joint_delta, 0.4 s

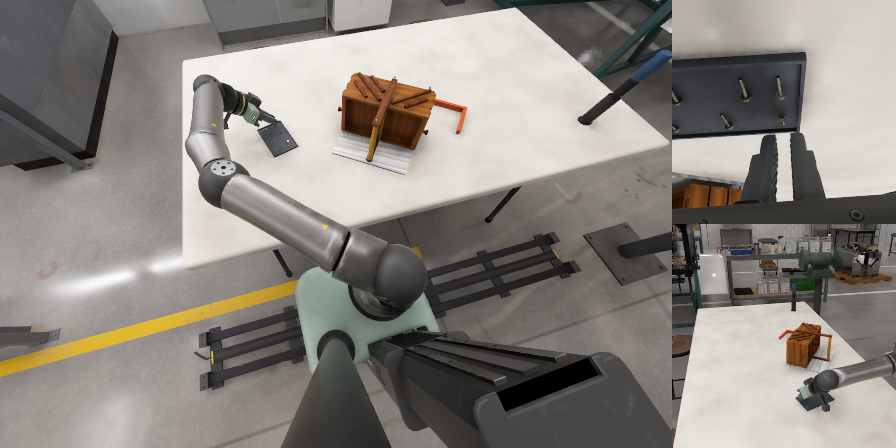R joints -52 81 -74 55 32 72 81, 702 169 36, 20 -63 -75, 95 31 0, 10. Torso joints 398. Base. Camera -11 134 626, 39 -11 -91, -28 -96 0

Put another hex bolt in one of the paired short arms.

R475494508553501438461500 B500500500
